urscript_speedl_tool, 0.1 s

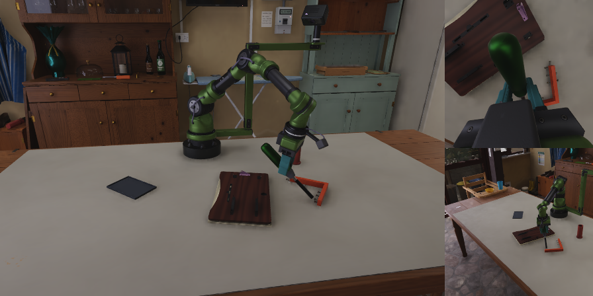R 201 407 872, -13 98 17, 50 -8 86, 32. Camera 507, 0 36 93, 100 0 0

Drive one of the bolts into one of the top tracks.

speedl(in_tool([0.041, -0.002, 0.056, -0.17, -0.51, 0.12]), a=5)
rq_move(194)
